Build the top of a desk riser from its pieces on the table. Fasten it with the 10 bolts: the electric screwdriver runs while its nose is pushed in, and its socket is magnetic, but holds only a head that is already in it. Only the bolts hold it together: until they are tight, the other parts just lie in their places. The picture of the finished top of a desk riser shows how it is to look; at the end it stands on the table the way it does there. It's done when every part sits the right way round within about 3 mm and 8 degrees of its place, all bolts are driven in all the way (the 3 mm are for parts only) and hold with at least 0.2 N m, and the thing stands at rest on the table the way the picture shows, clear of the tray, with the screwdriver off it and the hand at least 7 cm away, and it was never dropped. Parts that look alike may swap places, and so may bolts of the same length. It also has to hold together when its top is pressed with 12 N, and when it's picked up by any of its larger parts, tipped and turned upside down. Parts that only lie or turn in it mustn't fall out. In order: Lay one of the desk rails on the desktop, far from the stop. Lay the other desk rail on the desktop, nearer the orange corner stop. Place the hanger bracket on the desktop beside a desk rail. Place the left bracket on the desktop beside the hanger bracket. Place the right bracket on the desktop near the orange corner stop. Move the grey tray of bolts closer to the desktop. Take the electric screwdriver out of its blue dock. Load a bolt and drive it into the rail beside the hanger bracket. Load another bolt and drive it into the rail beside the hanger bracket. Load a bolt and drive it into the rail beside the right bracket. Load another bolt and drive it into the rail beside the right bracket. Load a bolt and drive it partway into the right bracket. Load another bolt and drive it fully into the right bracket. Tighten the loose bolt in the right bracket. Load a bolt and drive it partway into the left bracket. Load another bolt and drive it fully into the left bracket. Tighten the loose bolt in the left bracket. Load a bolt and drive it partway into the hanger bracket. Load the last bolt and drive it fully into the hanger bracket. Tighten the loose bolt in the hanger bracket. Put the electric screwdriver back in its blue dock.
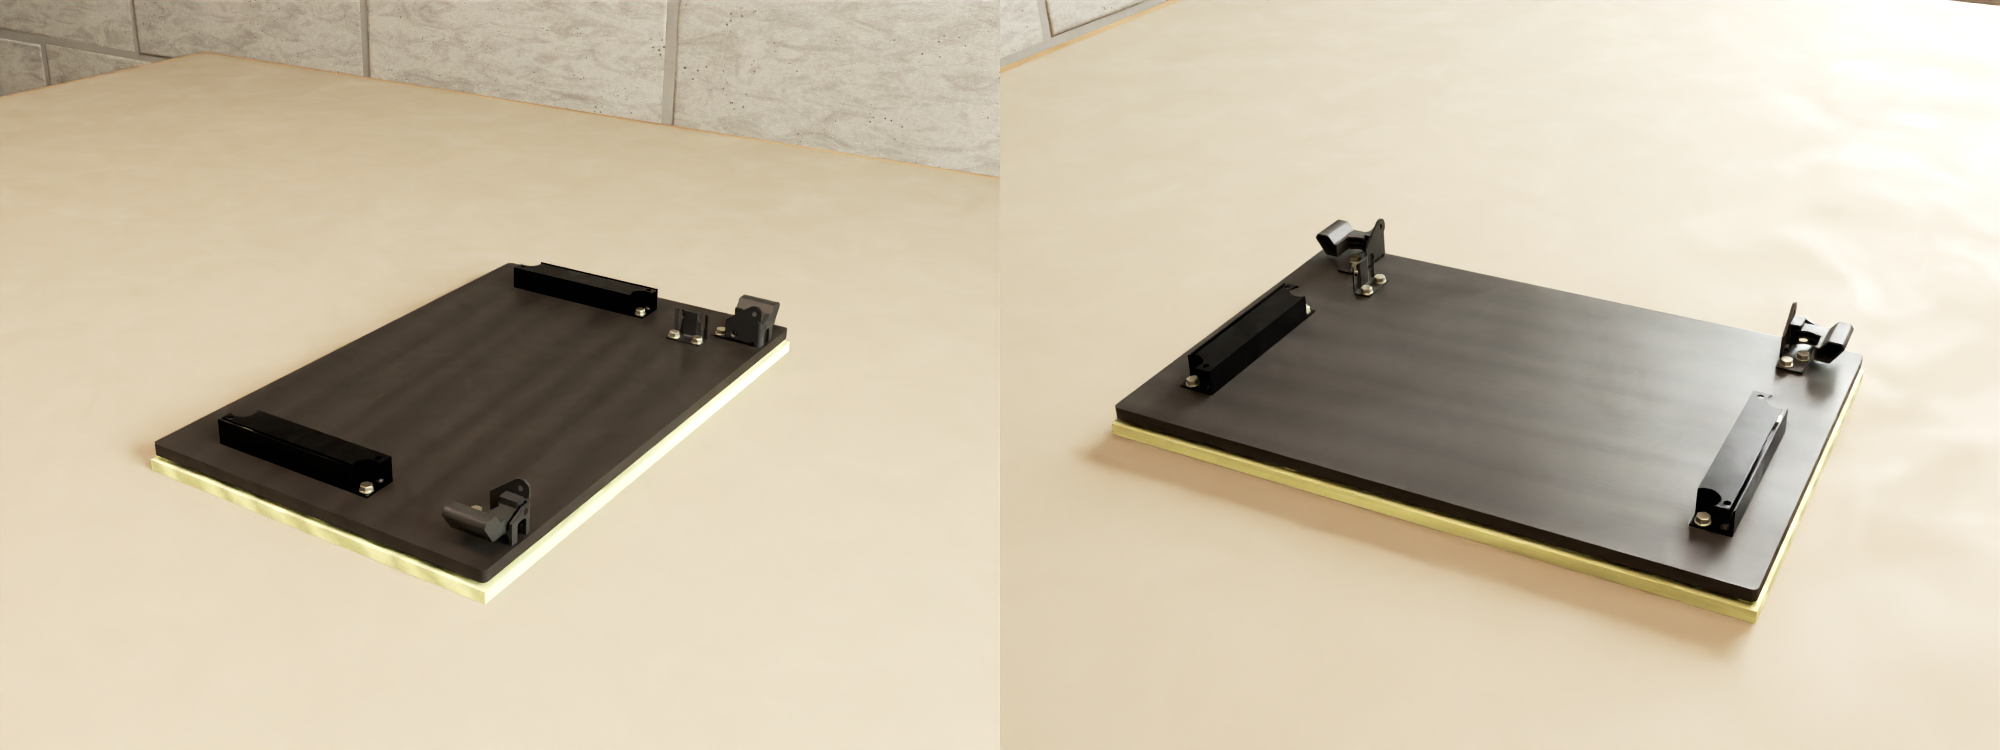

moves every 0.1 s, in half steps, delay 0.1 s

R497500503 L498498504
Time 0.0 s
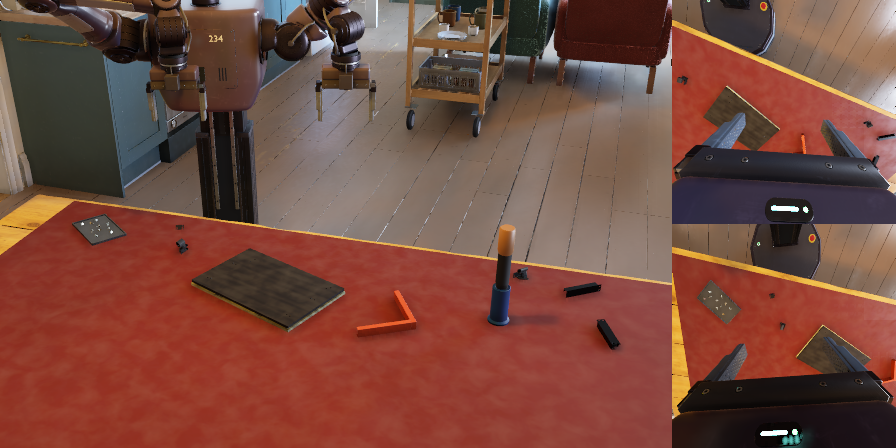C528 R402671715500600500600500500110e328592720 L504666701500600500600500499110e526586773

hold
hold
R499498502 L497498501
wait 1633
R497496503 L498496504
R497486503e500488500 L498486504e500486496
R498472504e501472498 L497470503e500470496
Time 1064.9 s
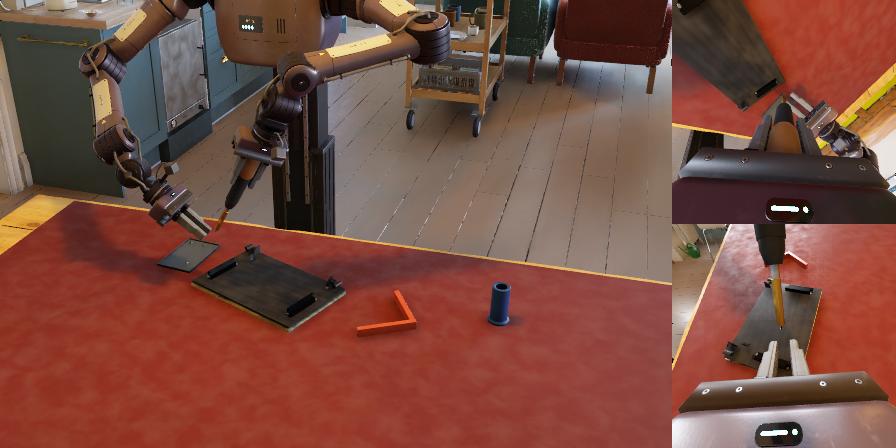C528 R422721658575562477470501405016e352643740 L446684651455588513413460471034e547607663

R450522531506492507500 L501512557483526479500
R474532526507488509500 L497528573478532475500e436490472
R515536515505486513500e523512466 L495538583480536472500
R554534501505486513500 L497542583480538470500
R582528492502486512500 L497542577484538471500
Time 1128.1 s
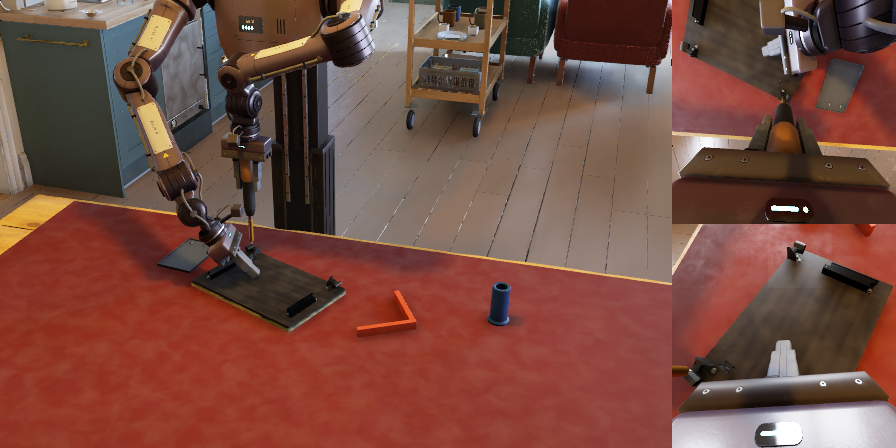C528 R451748657564576497496499400000e380644711 L446704686499600499404500529034e506606656

R501504503
R501504503
R501506503
hold
R498508504
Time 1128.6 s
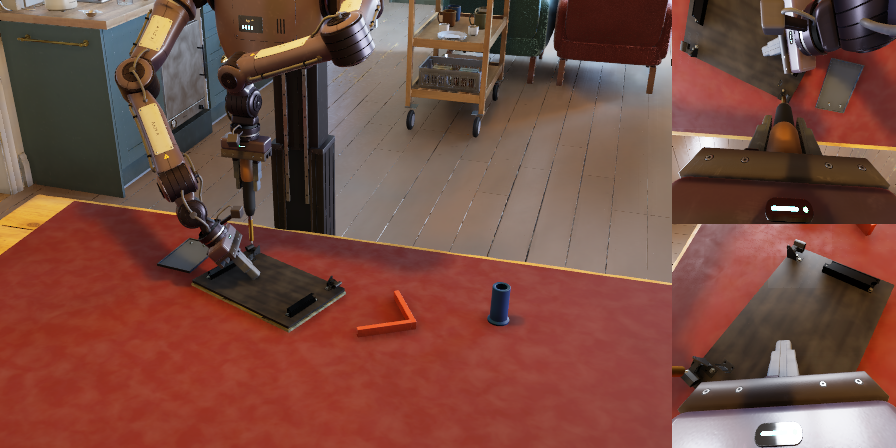C528 R451748657565576497496499400000e381645711 L446704686499600499404500530034e506606656

hold
hold
R498508504501500503500
hold
hold
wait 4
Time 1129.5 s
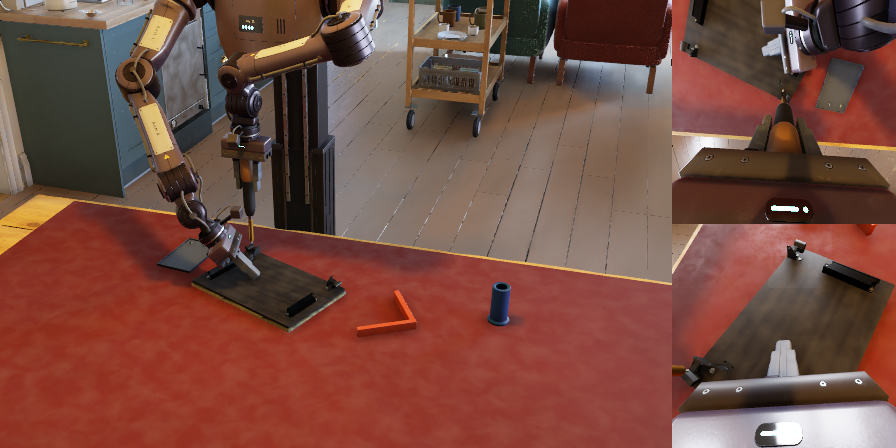C528 R451748657565576497496500400000e381645711 L446704686499600499404500529034e506606656

hold
hold
hold
hold
hold
hold
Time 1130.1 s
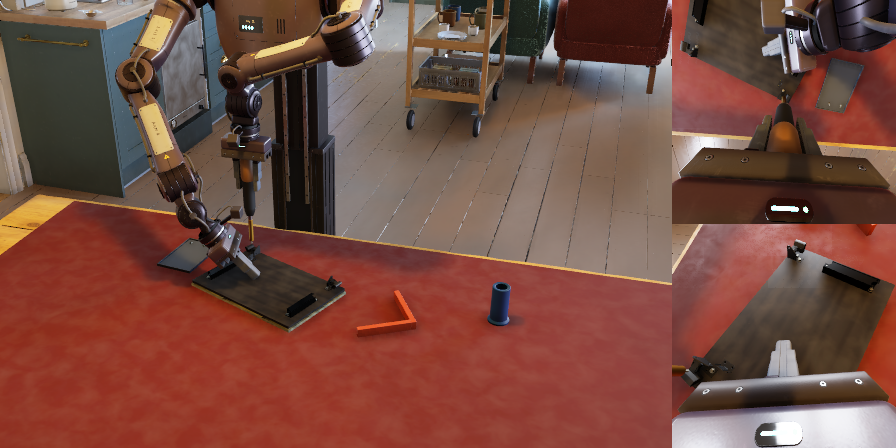C528 R451748657565576497496500400000e381645711 L446704686499600499404500529034e506606656

hold
hold
hold
hold
hold
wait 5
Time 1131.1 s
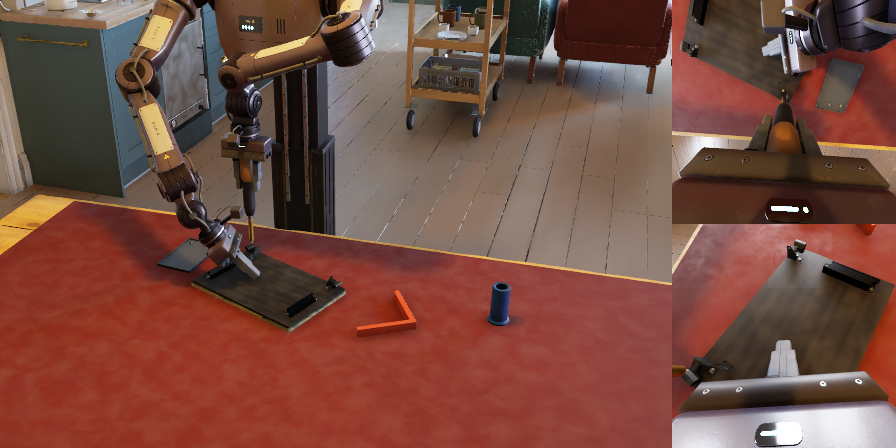C528 R451748657565576497496500400000e381645711 L446704686499600499404500529034e506606656

hold
hold
hold
hold
hold
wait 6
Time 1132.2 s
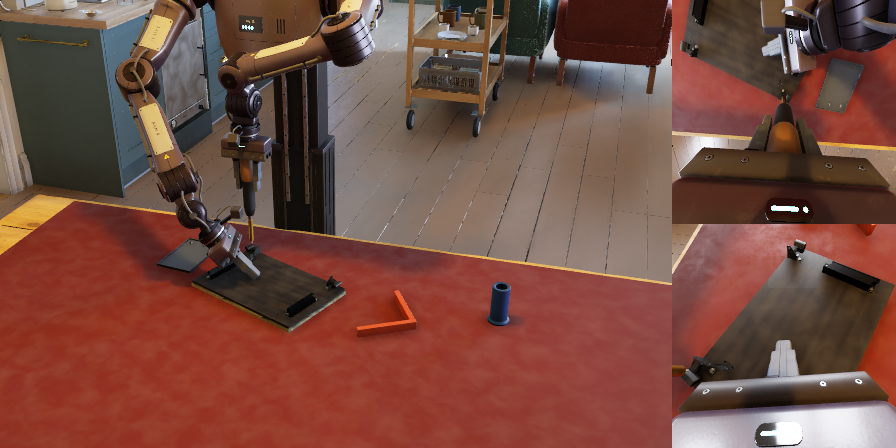C528 R451748657565576497496500400000e381645711 L446704686499600499404500529034e506606656

hold
hold
hold
hold
hold
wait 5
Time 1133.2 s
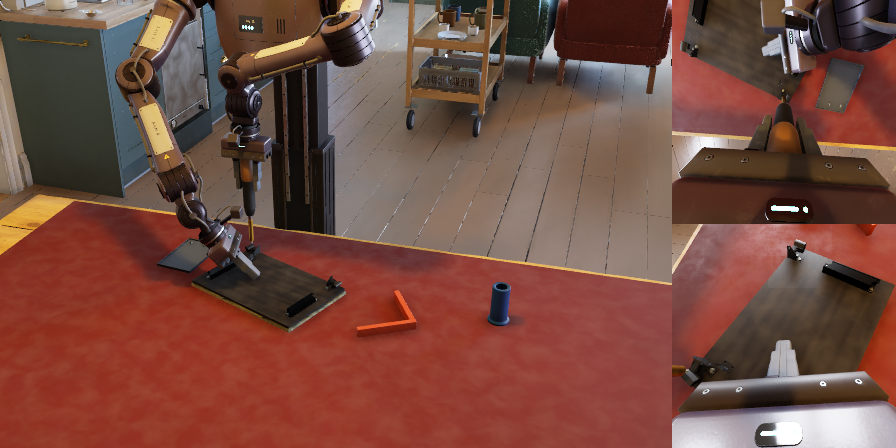C528 R451748657565576497496500400000e381645711 L446704686499600499404500529034e506606656

hold
hold
hold
hold
hold
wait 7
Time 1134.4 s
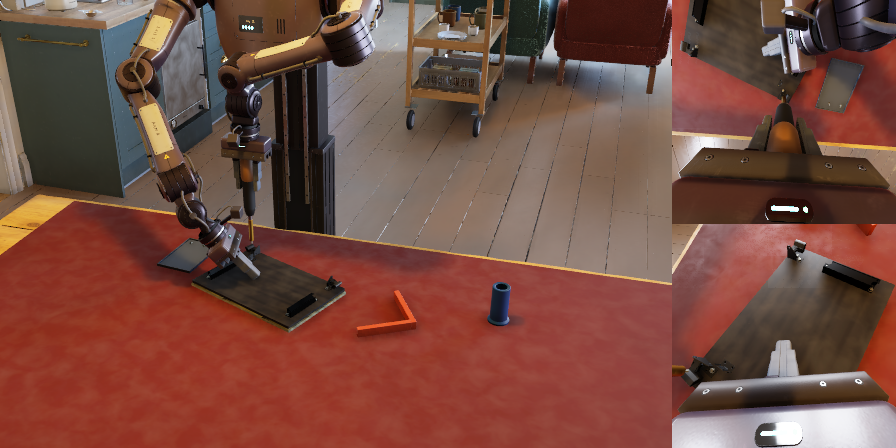C528 R451748657565576497496500400000e381645711 L446704686499600499404500529034e506606656

hold
hold
hold
hold
hold
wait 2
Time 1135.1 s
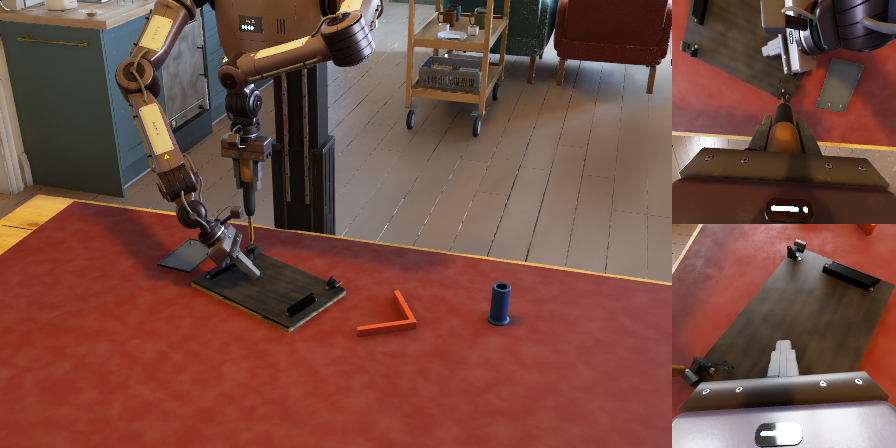C528 R451748657565576497496500400000e381645711 L446704686499600499404500529034e506606656

hold
hold
hold
hold
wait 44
L500502500
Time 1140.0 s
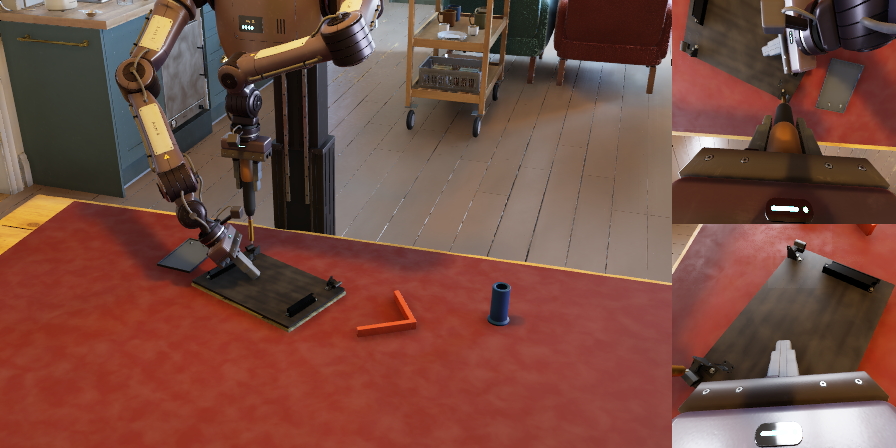C528 R451748657565576497496500400000e381645711 L446704686499600499404500529034e506606656

L503506499
L503512499
L503518499
L502522501
L502520501
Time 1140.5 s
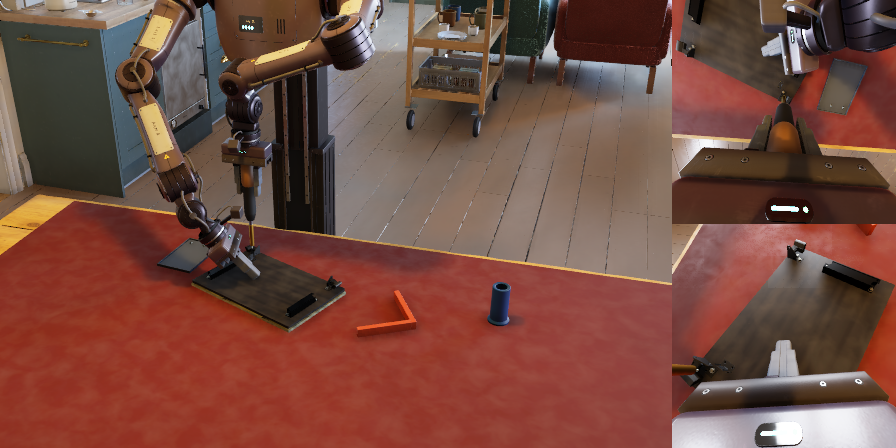C528 R451748657565576497496500400000e381645711 L446708685499600499404500530034e506608656

L501514503
L499508502
L500502500
L502500501
hold
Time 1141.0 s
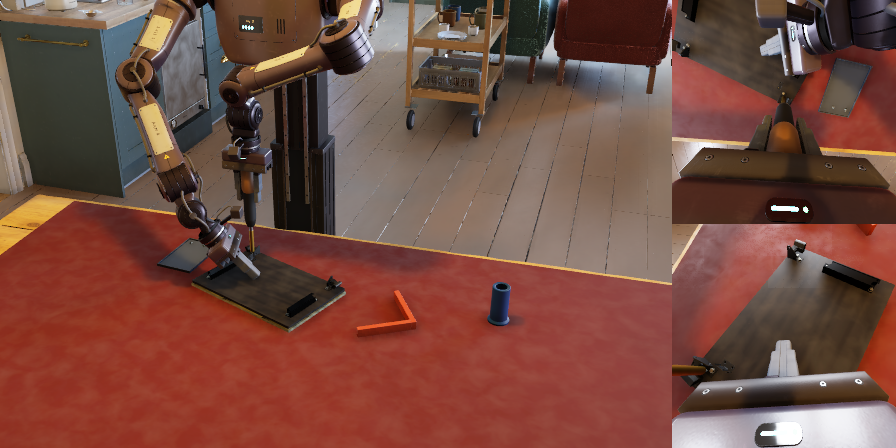C528 R451748657565576497496500400000e381645711 L446712685499600499404500529034e505610657

L501498503
L501498503
hold
L501500503
hold
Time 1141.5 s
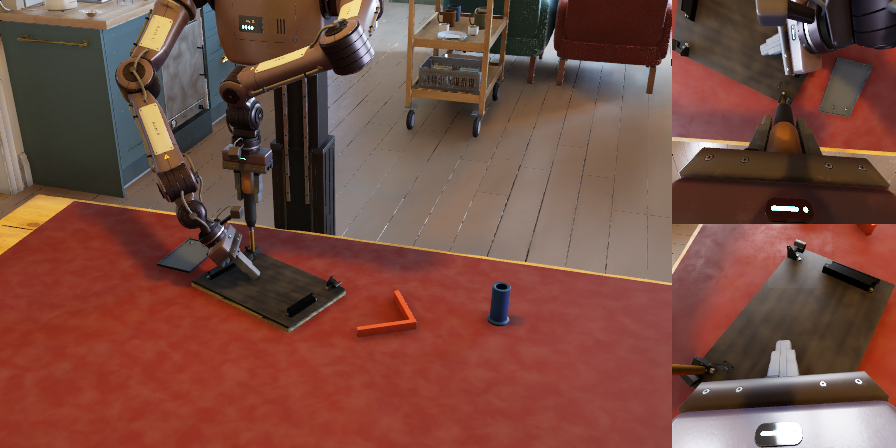C528 R451748657565576497496500400000e381645711 L446712686499600499404500530034e505610657

L500500500
L500500500
hold
L501498503
hold
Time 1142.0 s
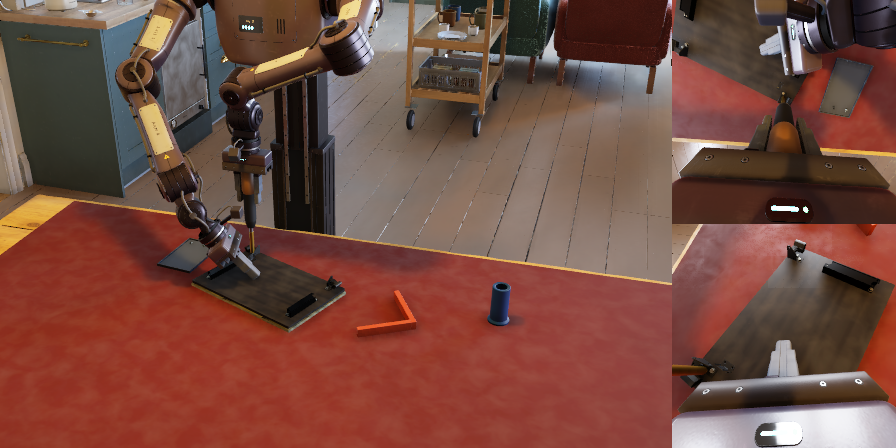C528 R451748657565576497496500400000e381645711 L446712685499600499404500530034e505611657

hold
hold
hold
L500498500
hold
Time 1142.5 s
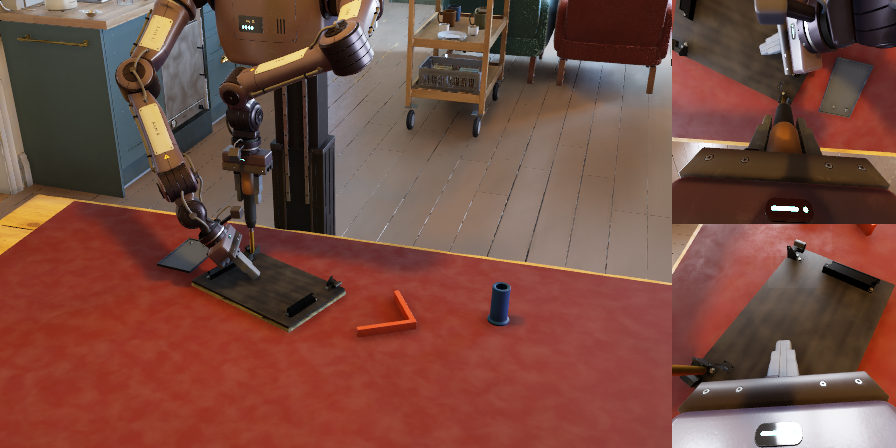C528 R451748657565576497496500400000e381645711 L446713686499600499404500530034e505611657

hold
L501498503
hold
hold
hold
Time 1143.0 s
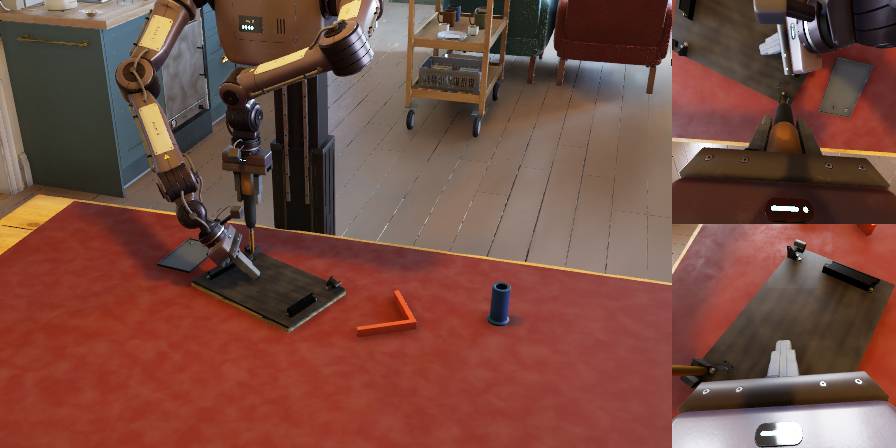C528 R451748657565576497496500400000e381645711 L446713686499600499404500529034e505611657

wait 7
L502500501
hold
L502502501
L502504501
L500506500
L500506500
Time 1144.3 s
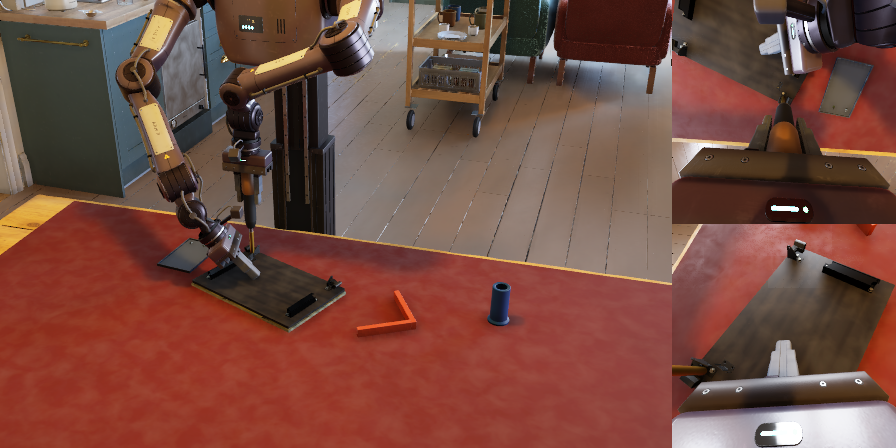C528 R451748657565576497496500400000e381645711 L446713686499600499404500530034e505611657

L502506501
hold
hold
L504506502
hold
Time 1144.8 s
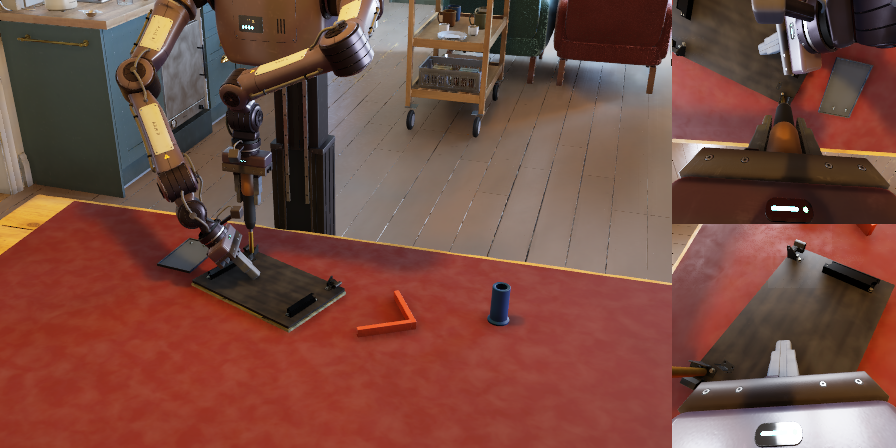C528 R451748657565576497496500400000e381645711 L445713686499600499404499530034e505611657

hold
L504506500
hold
L504508502
hold
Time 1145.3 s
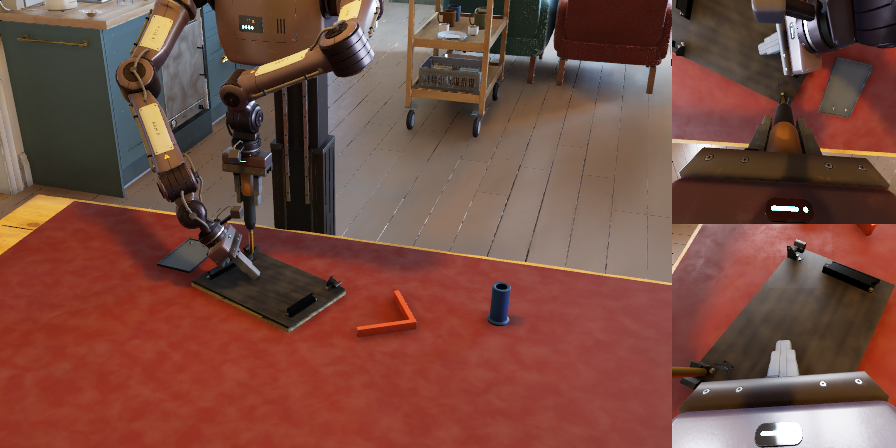C528 R451748657565576497496500400000e381645711 L445714686499600499404499530034e505611657

hold
hold
L504508500
hold
hold
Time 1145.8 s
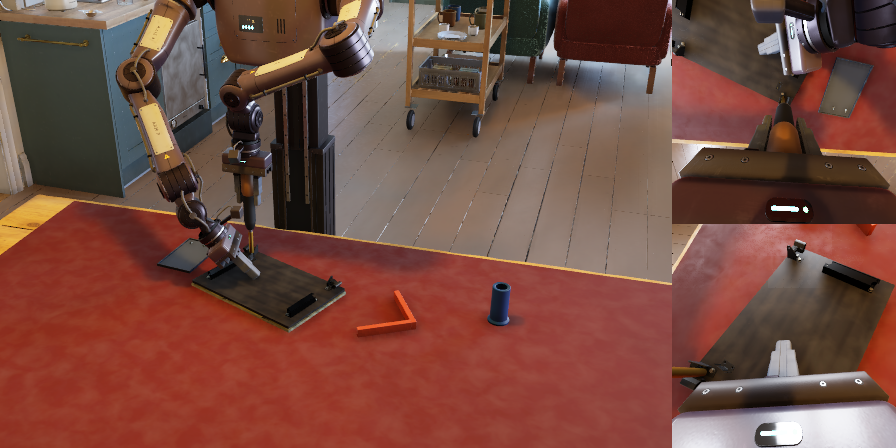C528 R451748657565576497496499400000e381645711 L445714686499600499404499530034e505611657

hold
L504510502
hold
hold
L504512500
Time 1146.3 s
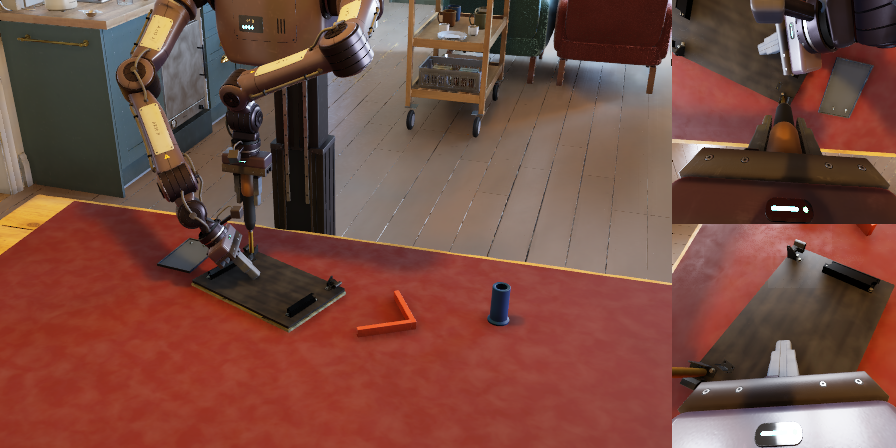C528 R451748657565576497496499400000e381645711 L445714686499600499404499530034e505611657

hold
hold
hold
L506514502
hold
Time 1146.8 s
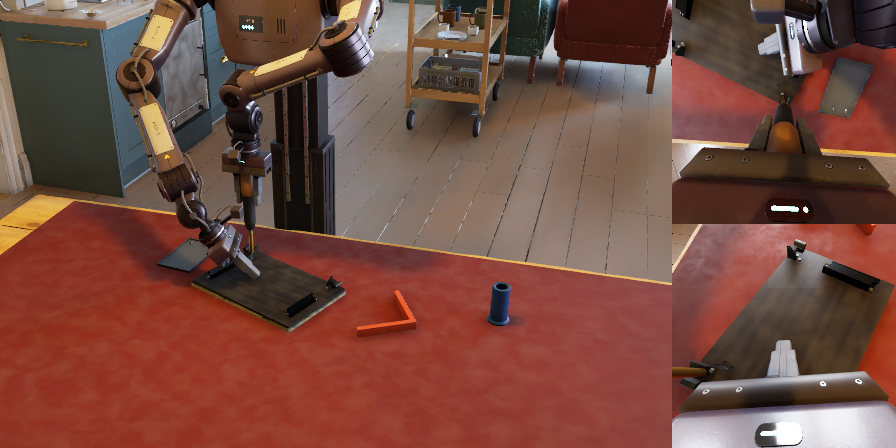C528 R451748657565576497496499400000e381645711 L445714686499600499404499530034e505611657

hold
hold
L504514500
hold
hold
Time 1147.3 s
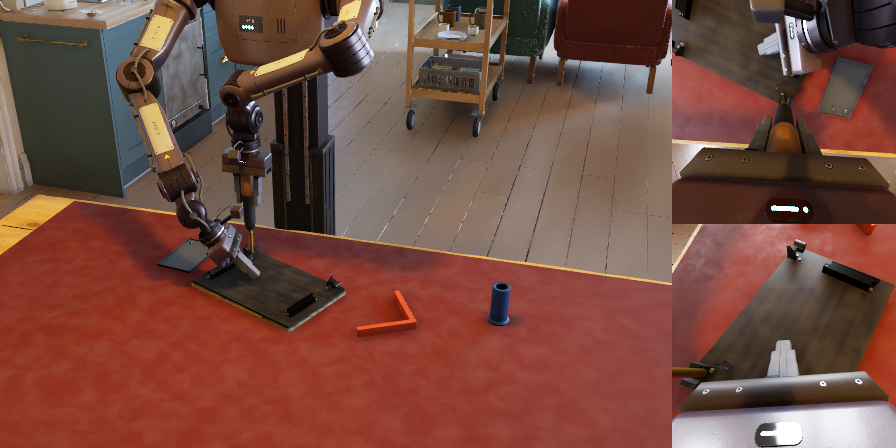C528 R451748657565576497496499400000e381645711 L445714686499600499404499530034e505612657

hold
hold
hold
hold
hold
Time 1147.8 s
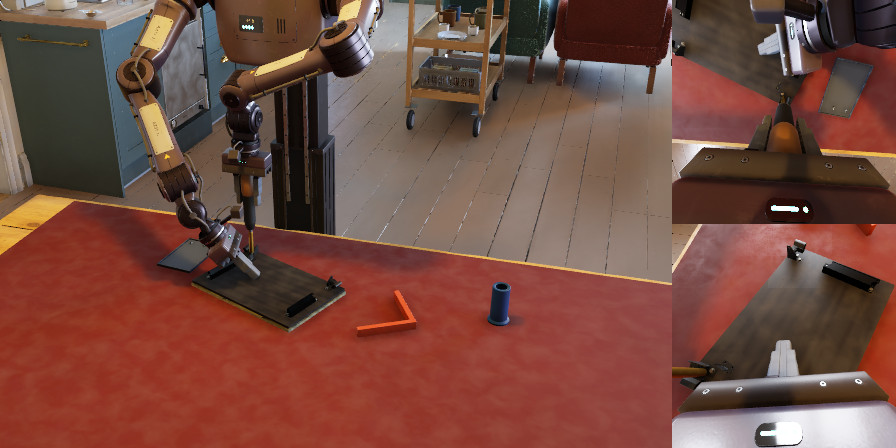C528 R451748657565576497496499400000e381645711 L445714686499600499404499529034e505612657

hold
hold
hold
hold
hold
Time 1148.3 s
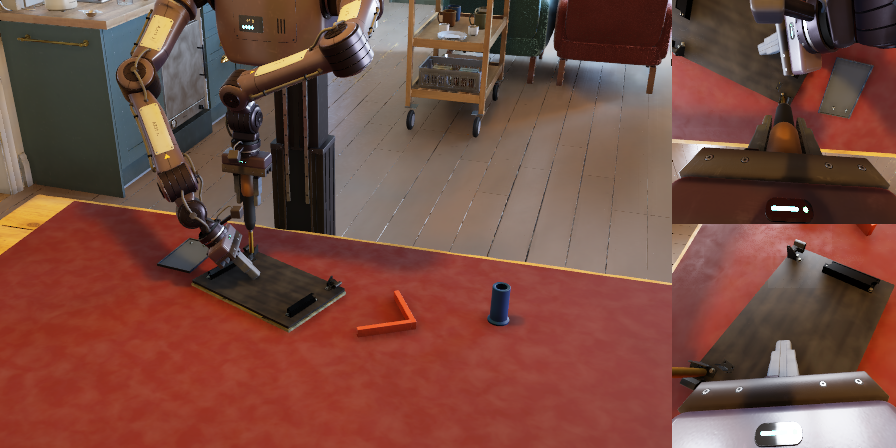C528 R451748657565576497496499400000e381645711 L445714686499600499404499530034e505612657

hold
hold
hold
hold
hold
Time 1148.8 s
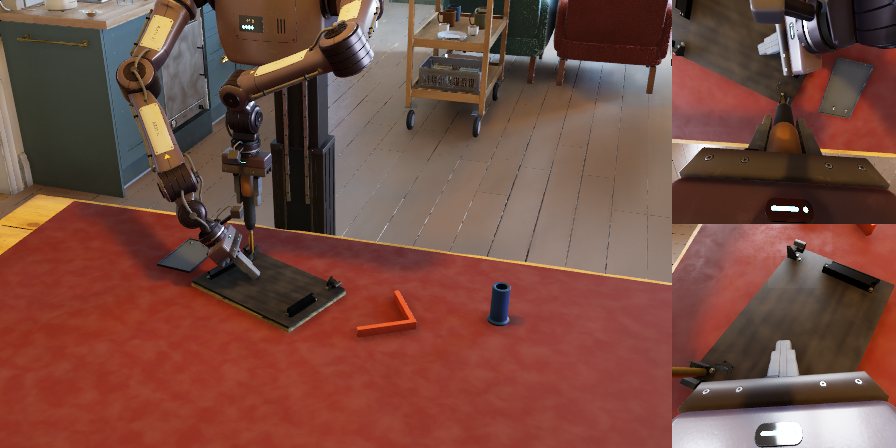C528 R451748657565576497496499400000e381645711 L445714686499600499404499529034e505612657

hold
hold
hold
hold
hold
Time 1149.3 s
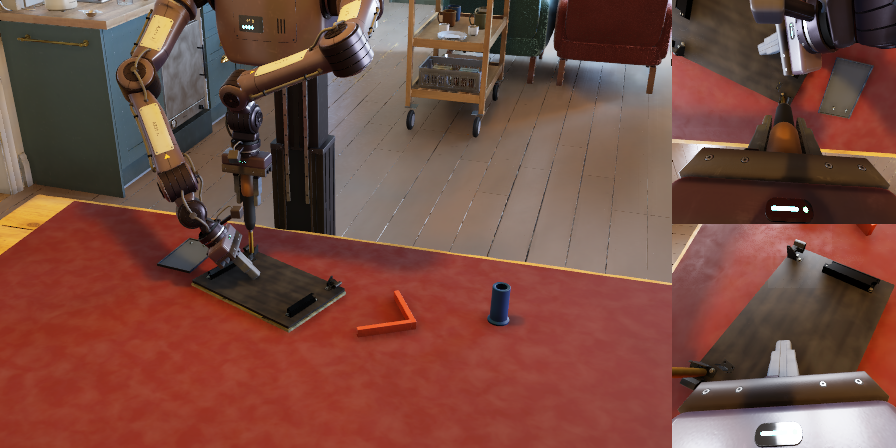C528 R451748657565576497496499400000e381645711 L445714686499600499404499530034e505612657

hold
hold
hold
hold
hold
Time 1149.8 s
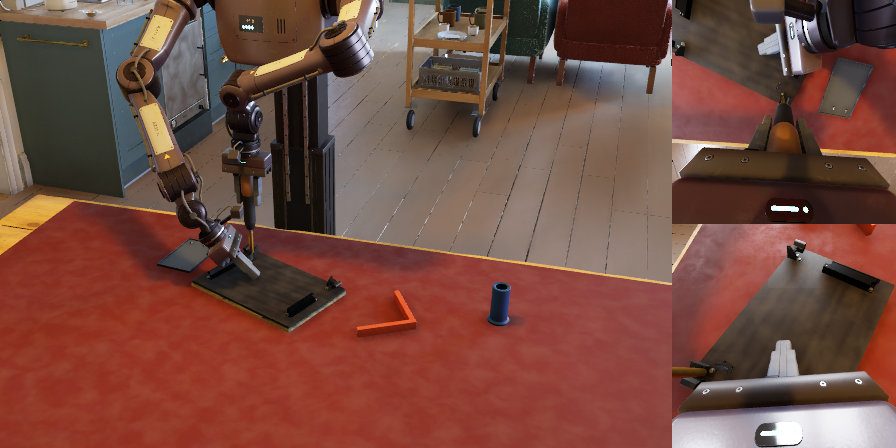C528 R451748657565576497496499400000e381645711 L445714686499600499404499529034e505612657

hold
hold
hold
hold
hold
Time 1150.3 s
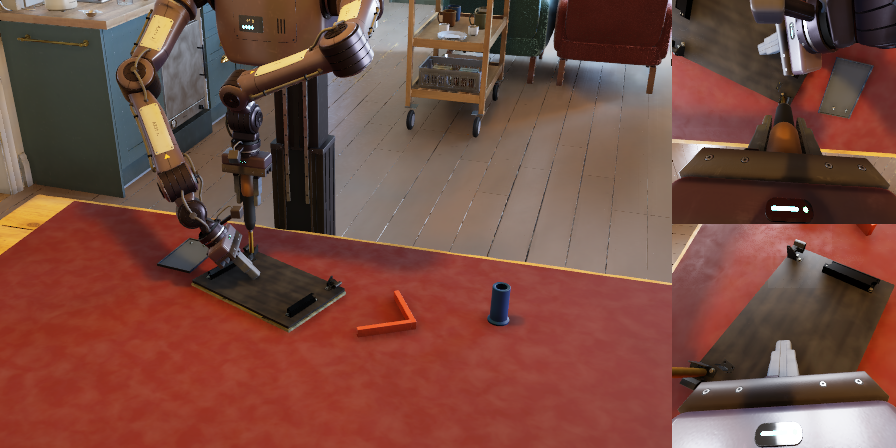C528 R451748657565576497496499400000e381645711 L445714686499600499404499530034e505612657

hold
hold
hold
hold
hold
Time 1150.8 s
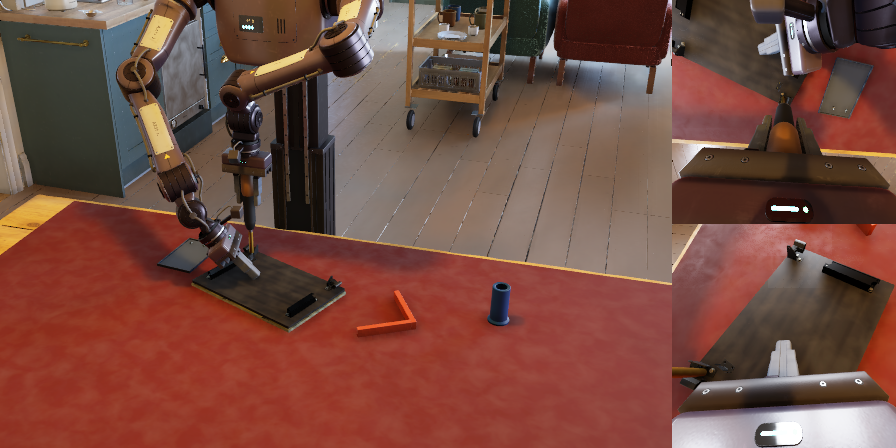C528 R451748657565576497496499400000e381645711 L445714686499600499404499530034e505612657

hold
hold
hold
hold
hold
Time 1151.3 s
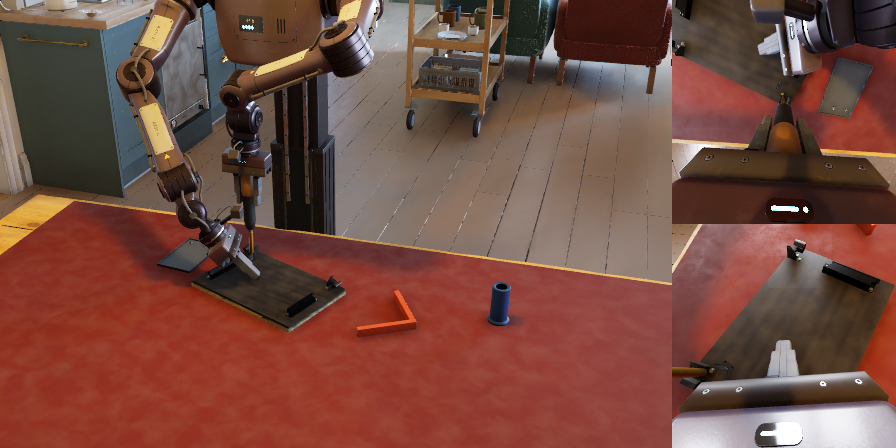C528 R451748657565576497496499400000e381645711 L445714686499600499404499529034e505612657

hold
hold
hold
hold
hold
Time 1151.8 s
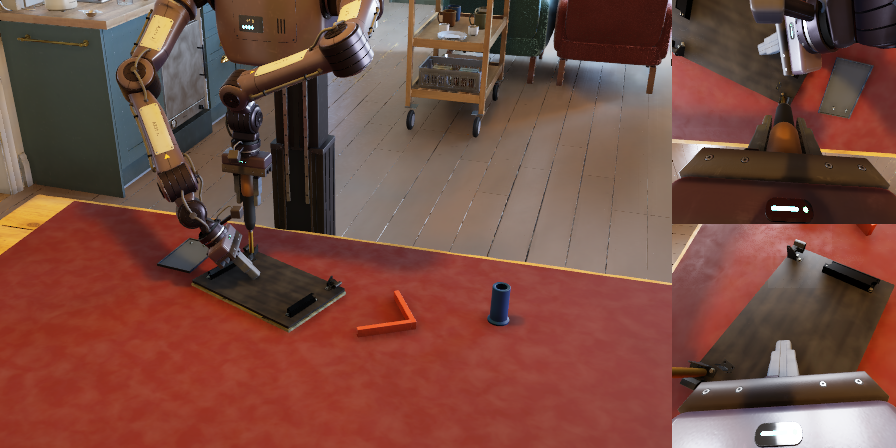C528 R451748657565576497496499400000e381645711 L445714686499600499404499530034e505612657

hold
hold
L504510502
L502506501
L499500502
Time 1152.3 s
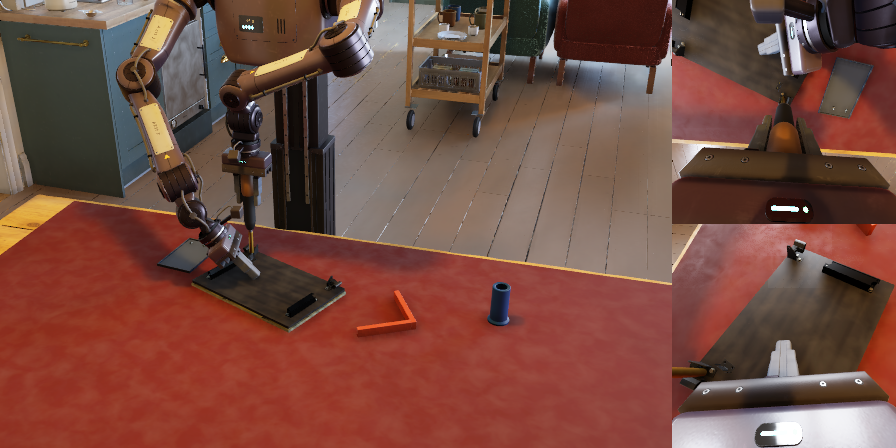C528 R451748657565576497496499400000e381645711 L445714686499600499404499529034e505612657

L499492502
L499482502
L502474501
L504462502
L504462502
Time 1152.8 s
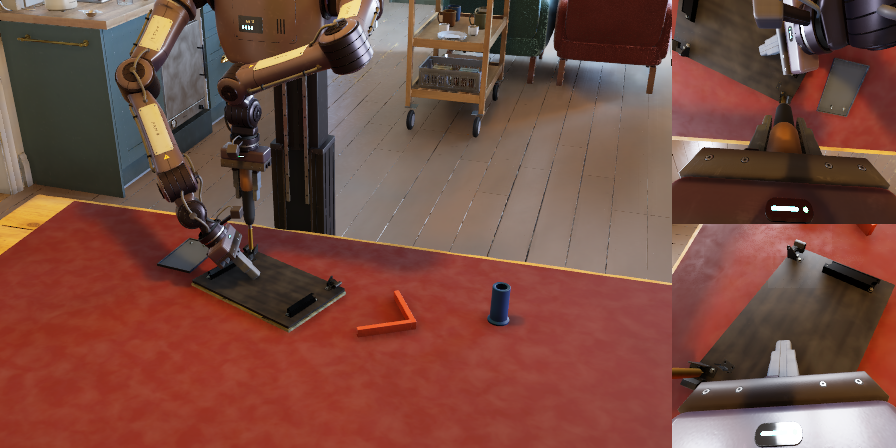C528 R451748657565576497496500400000e381645711 L445709686499600499404500530034e505610657

L504472500
L503482499
L502492501
hold
hold
hold
